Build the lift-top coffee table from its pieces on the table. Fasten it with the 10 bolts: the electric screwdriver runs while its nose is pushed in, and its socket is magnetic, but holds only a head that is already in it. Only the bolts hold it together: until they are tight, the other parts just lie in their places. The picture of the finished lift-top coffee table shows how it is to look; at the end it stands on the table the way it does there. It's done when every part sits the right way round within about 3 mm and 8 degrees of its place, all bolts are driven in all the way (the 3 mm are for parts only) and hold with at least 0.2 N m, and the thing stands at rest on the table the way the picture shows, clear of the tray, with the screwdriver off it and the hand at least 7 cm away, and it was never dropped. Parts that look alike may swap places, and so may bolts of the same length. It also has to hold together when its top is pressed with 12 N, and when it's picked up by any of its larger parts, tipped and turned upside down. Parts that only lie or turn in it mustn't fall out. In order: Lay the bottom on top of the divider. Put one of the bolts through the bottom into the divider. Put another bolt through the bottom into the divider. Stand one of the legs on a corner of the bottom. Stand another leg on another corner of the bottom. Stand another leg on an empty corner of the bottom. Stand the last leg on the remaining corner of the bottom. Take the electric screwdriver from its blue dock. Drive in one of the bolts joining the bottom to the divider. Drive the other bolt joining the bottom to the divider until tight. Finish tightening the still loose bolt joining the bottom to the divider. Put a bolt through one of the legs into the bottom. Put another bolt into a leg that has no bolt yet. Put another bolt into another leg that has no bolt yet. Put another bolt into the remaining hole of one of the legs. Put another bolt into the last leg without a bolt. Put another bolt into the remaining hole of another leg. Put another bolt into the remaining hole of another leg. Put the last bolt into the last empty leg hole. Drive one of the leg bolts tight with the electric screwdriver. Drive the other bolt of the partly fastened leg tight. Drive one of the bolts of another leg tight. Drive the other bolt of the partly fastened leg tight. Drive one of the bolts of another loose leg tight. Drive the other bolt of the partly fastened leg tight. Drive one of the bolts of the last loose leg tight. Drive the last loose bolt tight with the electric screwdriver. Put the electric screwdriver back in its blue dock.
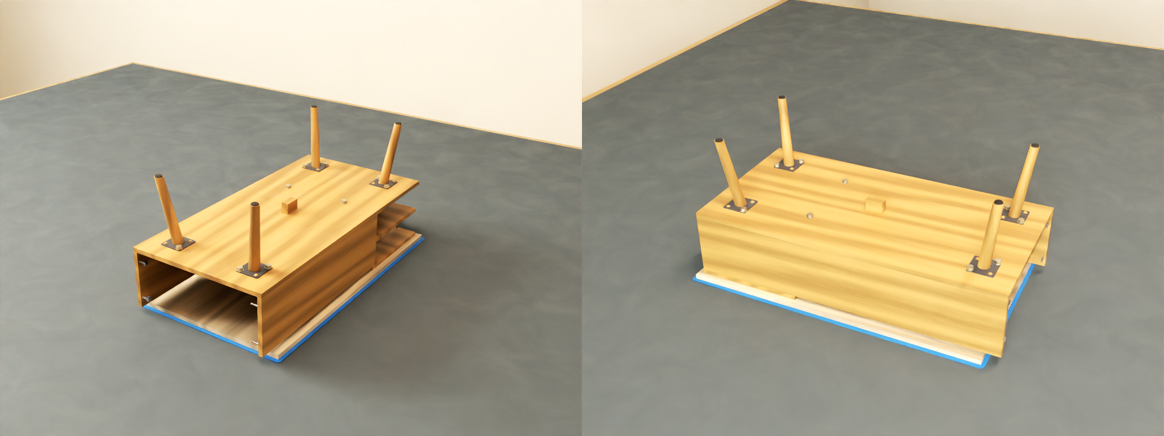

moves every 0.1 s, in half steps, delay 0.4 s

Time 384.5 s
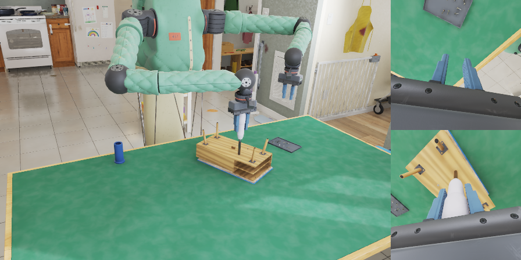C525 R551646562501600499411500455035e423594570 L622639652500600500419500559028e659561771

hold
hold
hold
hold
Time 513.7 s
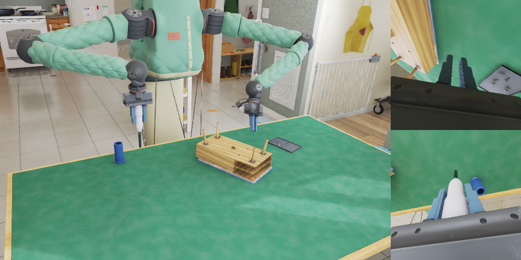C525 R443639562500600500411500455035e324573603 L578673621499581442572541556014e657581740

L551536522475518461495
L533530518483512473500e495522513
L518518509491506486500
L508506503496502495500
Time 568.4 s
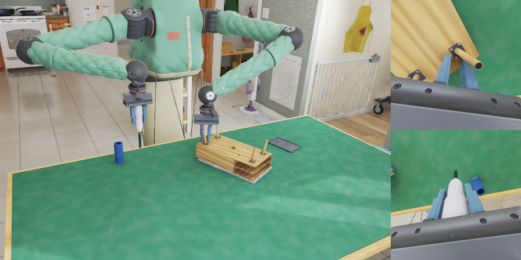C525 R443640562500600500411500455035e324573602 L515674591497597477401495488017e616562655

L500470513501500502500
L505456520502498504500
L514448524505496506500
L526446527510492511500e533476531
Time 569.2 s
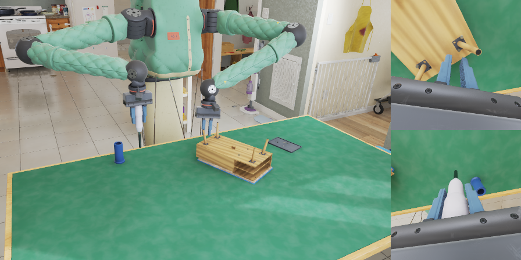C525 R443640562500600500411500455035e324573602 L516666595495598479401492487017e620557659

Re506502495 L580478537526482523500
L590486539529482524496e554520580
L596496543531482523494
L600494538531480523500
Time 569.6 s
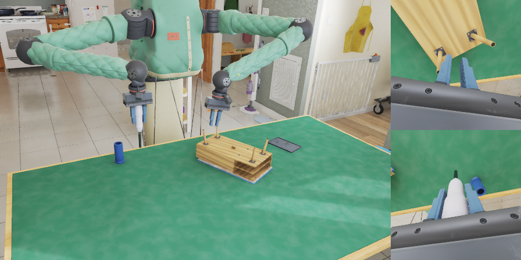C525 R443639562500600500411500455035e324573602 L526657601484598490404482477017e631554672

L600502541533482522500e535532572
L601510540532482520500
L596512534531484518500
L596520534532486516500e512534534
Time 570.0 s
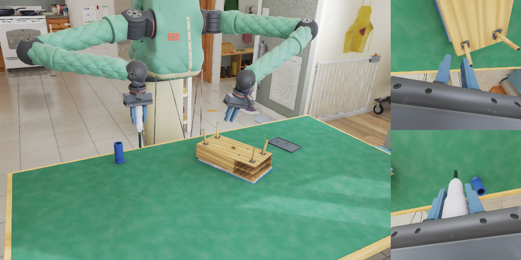C525 R443640562500600500411500455035e324574603 L545654609468595506412473460014e644557691

L593516528532486516500
L592520529532486516500
L591526532534488515503e500528504
L594538535535488512500
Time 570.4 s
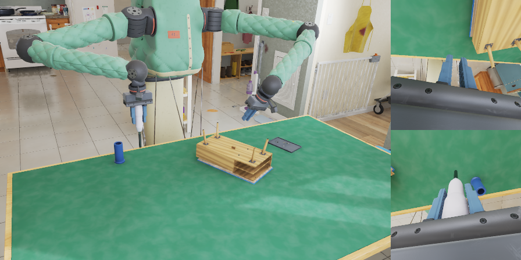C525 R443640562500600500411500455035e324572603 L566656617453585522423472442014e651563707

L592542529533490513500
L585548528532490511495
L578554525532492511500e481546465
L562556519527494509500
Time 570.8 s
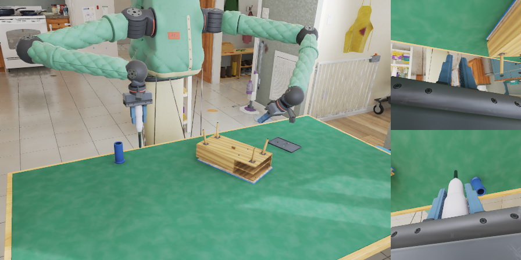C525 R443640562500600500411500455035e324574603 L588662624439570537434481427017e653569714

L550558516523496507500
L536558514515496504500
L527552509509498500500e477540462
Re509500491 L514538506
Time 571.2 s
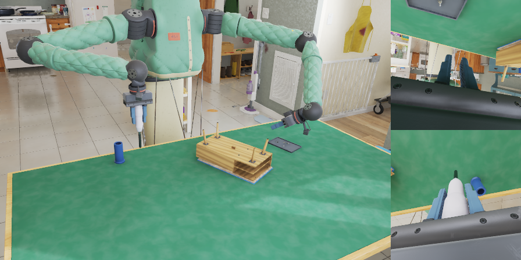C525 R443639562500600500411500455035e324574603 L604671628431556546440491420012e652576713

L506524504
L502512504
L499506503500500500500
hold
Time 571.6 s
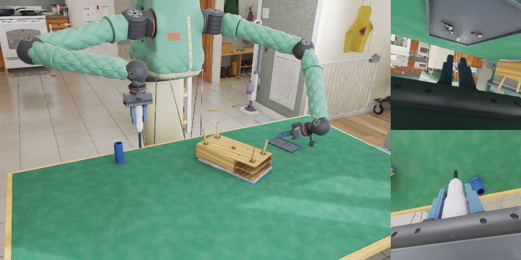C525 R443640562500600500411500455035e324574603 L612684631427547550443499418012e648584708

L501496502
hold
hold
hold
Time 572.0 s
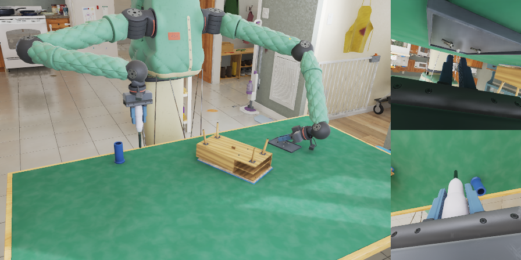C525 R443640562500600500411500455035e324573603 L613687631428547551443500418012e647586706

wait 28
L499498503
L498500505500504500500
L496502506500506500500
L493506508500508500500
L493508508500510500500
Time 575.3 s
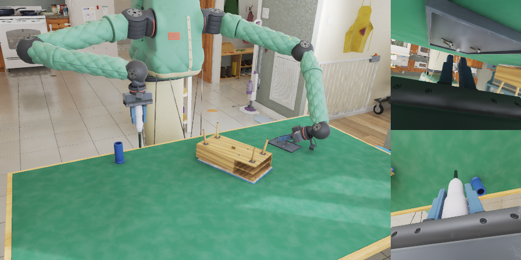C525 R443640562500600500411500455035e324573603 L613687631428547551443500418012e647586706

L493508508498510501500
L493508508498508501500
L496508506500506500500
L498506505
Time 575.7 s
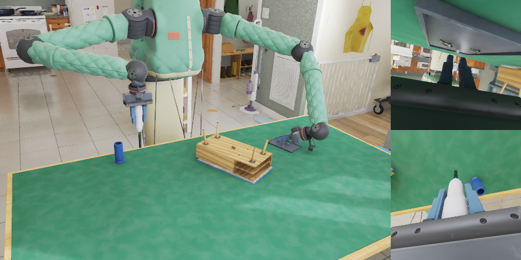C525 R443640562500600500411500455035e324573603 L612689632430547554439500421012e646587704

L500504504
hold
L501500502
L501498502500500500488
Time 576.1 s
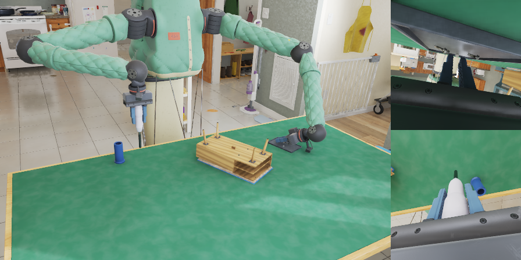C525 R443640562500600500411500455035e324573603 L611690633433547557435500424012e645587703

hold
hold
hold
hold
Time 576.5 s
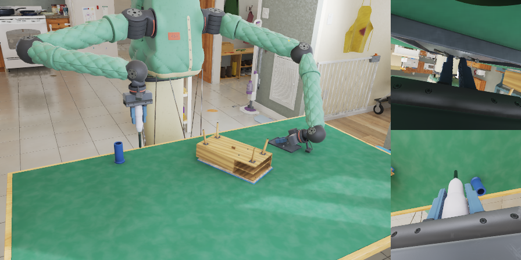C525 R443640562500600500411500455035e324573603 L611691633433547558435500424012e645588703

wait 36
L501490502
L501480502498500501500
L500460500494502501500
L496440495488504503500
L494416487481510507500e512462507
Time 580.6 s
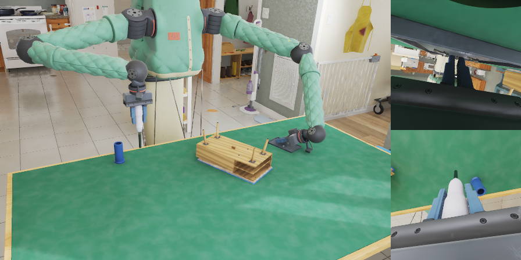C525 R443640562500600500411500455035e324573603 L611691633433547558435500424006e645588703

L490404480471516509500
L484402468461522512500e508458503
L482402458454528515500
L476410445448534516500
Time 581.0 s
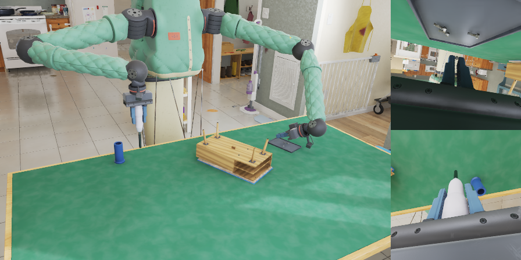C525 R443640562500600500411500455035e324573603 L610682632434549556433494426006e648584706

L475424439445536515500e497478479
Re509506491 L469428431441540515500
L465434426443544514500
L461442423441548511500
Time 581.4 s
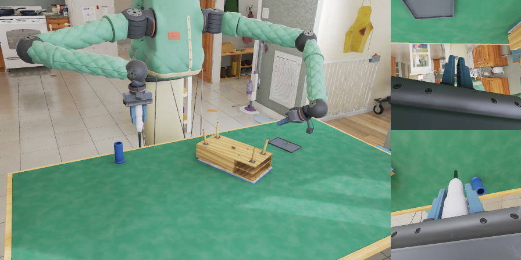C525 R443640562500600500411500455035e324573603 L607661623439560551423468445006e651573709

L457458421440552509500
L458462413442556508500
L457470410444558504500
L456482408445558502500e464506429
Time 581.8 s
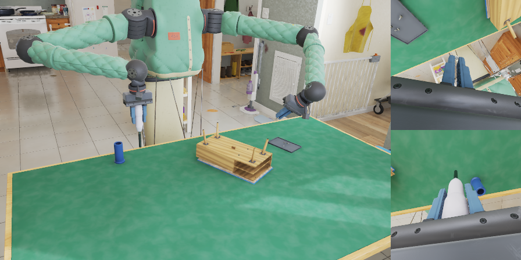C525 R443639562500600500411500455035e324573603 L600647608446574541417445489006e650567706

L458490412449558500500
L456500413452558497500
L455510415455558495500e455514429
L457524421459556493500
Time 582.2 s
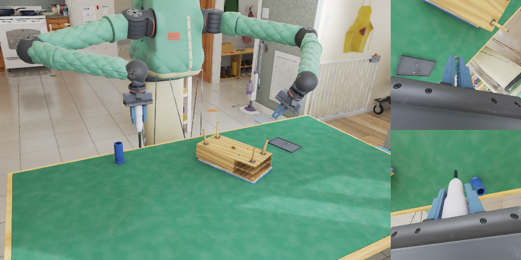C525 R443640562500600500411500455035e324573603 L590640586458587526430451552006e645567693

L462532425463552491500
L463544433470544492500
L469552440476536492500e449530440
L471566454481526493500
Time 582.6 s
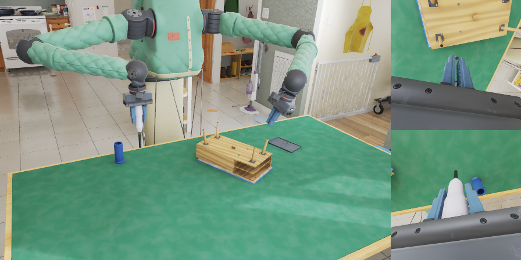C525 R443640562500600500411500455035e324573603 L580642567469594512459476588006e637568681

L475574467488516494500
L481580478495508498500e456548459
L483574484497502499500
L491552491
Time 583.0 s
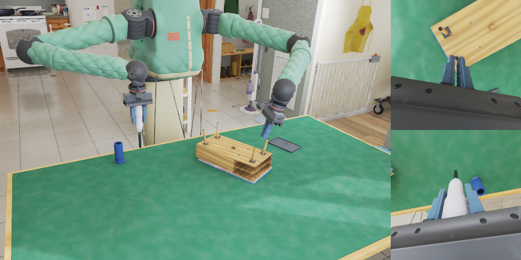C525 R443640562500600500411500455035e324573603 L573653554476597502485494599006e629574671

L497530499
L499512503
hold
hold
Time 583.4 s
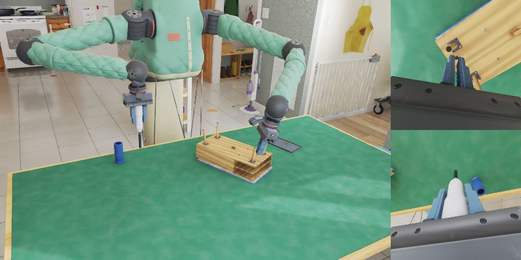C525 R443640562500600500411500455035e324574603 L569669549477597501489497599006e623582666

hold
hold
hold
hold
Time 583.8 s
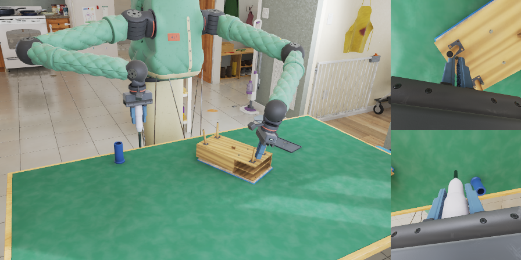C525 R443640562500600500411500455035e324574603 L569671549478597500489497599006e623583666

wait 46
L499500503
L496504502
L496506500
L497504499
hold
L500498500
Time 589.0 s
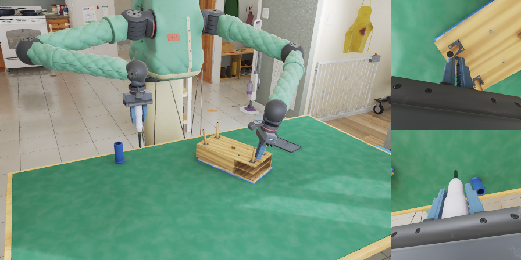C525 R443640562500600500411500455035e324574603 L569671549478597501489497599006e622583665

L502498499
L503498501
L504498505
L503498505
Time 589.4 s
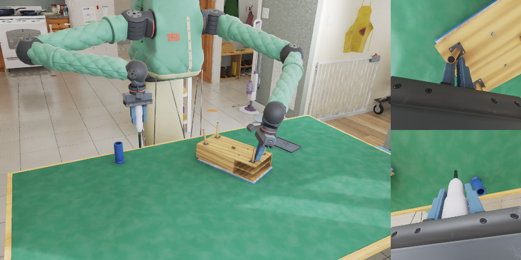C525 R443640562500600500411500455035e324574603 L568672549478597501489497599006e622584665

L501498506
L498498505
L499498503
hold
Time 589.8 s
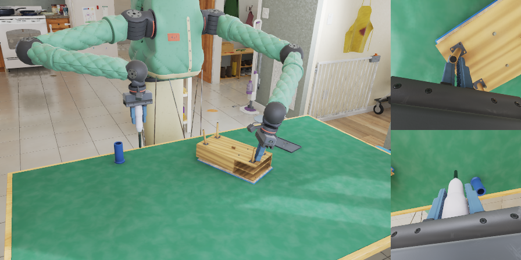C525 R443640562500600500411500455035e324574603 L568672548478597500489497599006e622584665

hold
L501498502
L501500502
hold
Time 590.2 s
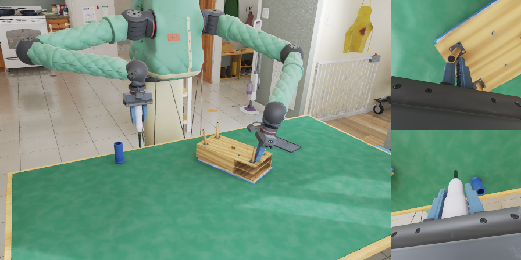C525 R443640562500600500411500455035e324574603 L568673549478597500489497599006e622584665

hold
hold
hold
hold
hold
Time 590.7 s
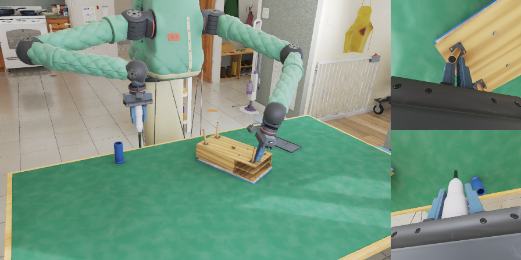C525 R443640562500600500411500455035e324574603 L568673548478597501489497599006e621584665

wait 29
L499500503
L499504503
L499506503
L499504503
hold
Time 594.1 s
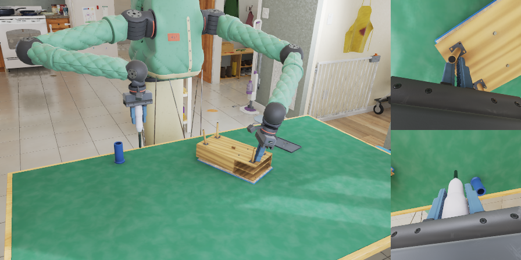C525 R443640562500600500411500455035e324574603 L568673548478597501489497599006e621584665

L499500503500500500514
L499500503500500500511
hold
hold
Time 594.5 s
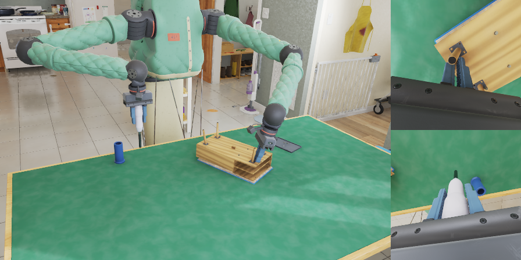C525 R443640562500600500411500455035e324574603 L568674548478597501489497599006e621585665

L501498502
L504496503
L506486504
L512468506e497488493
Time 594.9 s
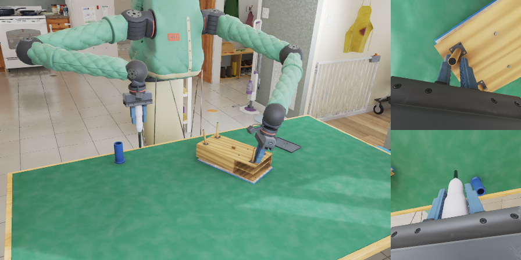C525 R443640562500600500411500455035e324574603 L568674548478598501489497599017e621585664

L517448507499500498500
L520430515502498495500
L523416525505498491500e508454498
L530412534508496485500
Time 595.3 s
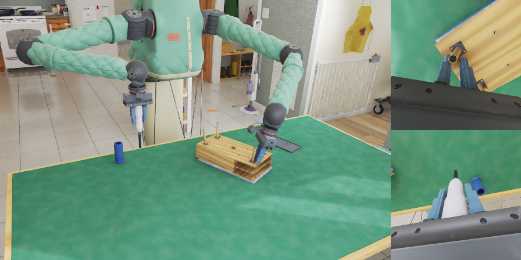C525 R443640562500600500411500455035e324574603 L569672549478597501489497599017e622583665

L536418543512494479503
L538430555514492473500
L542438564515492471500e512442506
Re509506491 L546454573514492469496
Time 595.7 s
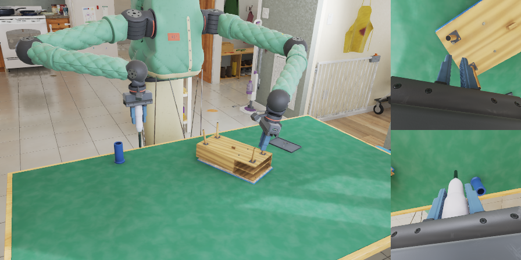C525 R443639562500600500411500455035e324573603 L573658552483598502487495599017e626576667

L552466580515490466495
L552476586517490465500
L552494595516490464500
L554500594515490462500
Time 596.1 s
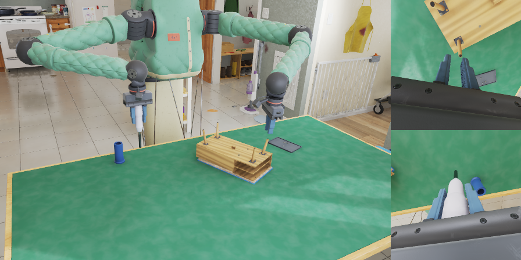C525 R443640562500600500411500455035e324574603 L581645564501599511480489597020e631562671

L555506596514490460500
L557516597514490460500e503488507
Re508506494 L555524596514490460503
L549532594512490461500e499506498
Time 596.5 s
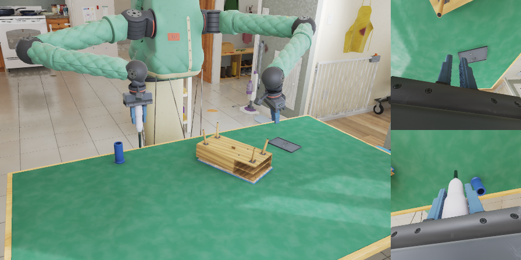C525 R443640562500600500411500455035e324573603 L594641584528593523468486594015e636551678

Re509498491 L547542593510492460497
L543560590510492462500
L542562582510494464500
L537574573509494467500
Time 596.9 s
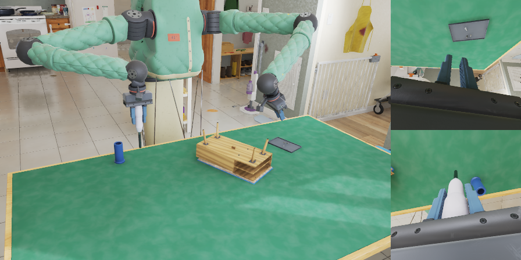C525 R443639562500600500411500455035e324574603 L603645601548581533459487590018e638548682

L533580564507496468500
L527584551505496473500e478560468
Re508504494 L522586541504498480503
L516586528503498488500
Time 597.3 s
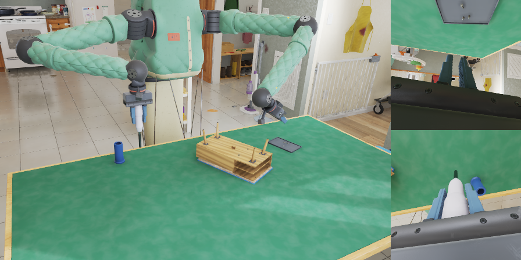C525 R443640562500600500411500455035e324573603 L612658619566563541452493587013e639552683

L510574520501498493500
L505560515500500496495
L503530507
L502512504
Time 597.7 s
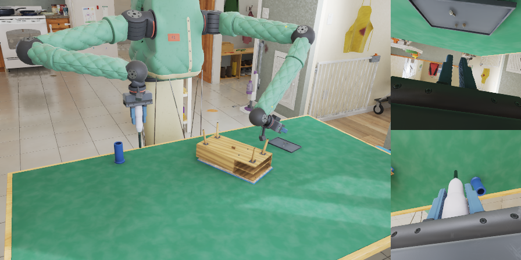C525 R443639562500600500411500455035e324574603 L618676628575549545449499586016e636563679

hold
L499498503
hold
hold
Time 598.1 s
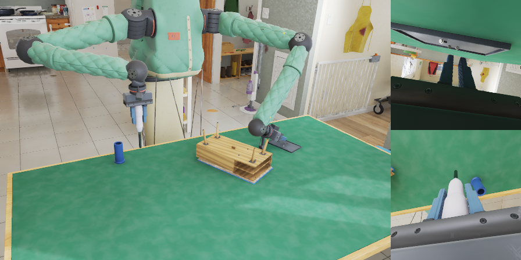C525 R443640562500600500411500455035e324573603 L619687630576547545449500586011e634571676

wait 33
L502498504500498500500
L502500504500492500500
L503502505500484500500
L505506506500476500500
L508508507500472500500
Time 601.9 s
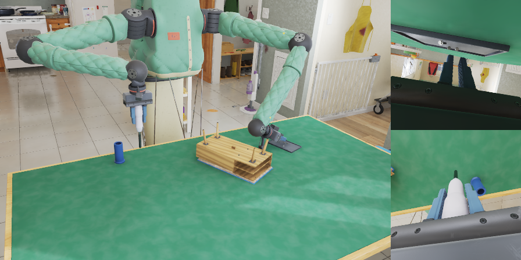C525 R443640562500600500411500455035e324573603 L619687630576547545449500586011e634572676

L505510506500472500500
L503510507500476500500
L503508505498486501500
L502506504
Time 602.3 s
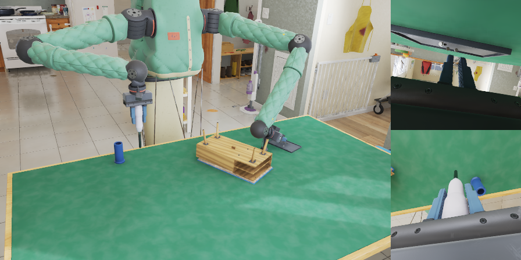C525 R443640562500600500411500455035e324573603 L619688631571547553440500580011e634574677

L501504502
L501502502
L501500502
L501500502500500500489
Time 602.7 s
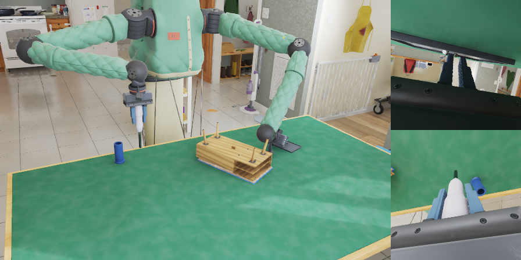C525 R443640562500600500411500455035e324573603 L620690632561547564427500569011e634579678

hold
hold
hold
hold
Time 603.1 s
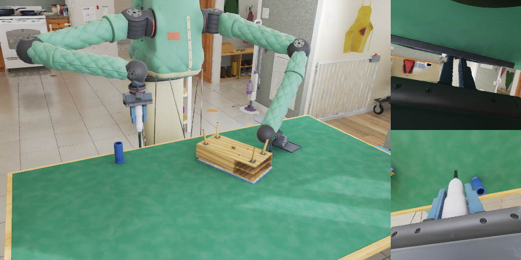C525 R443640562500600500411500455035e324573603 L620691632561547564427500569011e634579678

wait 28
L502494504
L502488504
L501468502502502504500
L497444499503504507500
L495420494505508515500e512450503
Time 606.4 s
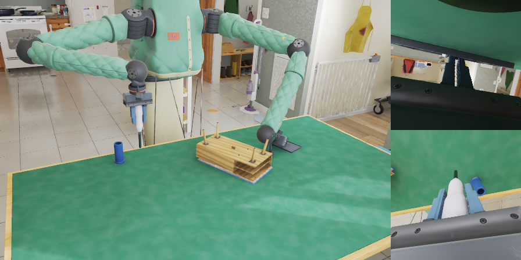C525 R443640562500600500411500455035e324573603 L620691632561547564427500569006e633579678

L491406486509514524500
L488398475516520537500
L483394464521528548500e507436505
L478402455522538556500
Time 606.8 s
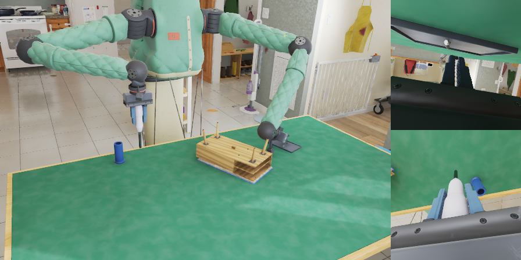C525 R443640562500600500411500455035e324573603 L620683631560548563429496570005e637572681

L474408446522546560500
L468422438522552565500
L463426431522558569500
L459440424519562568500e485474478
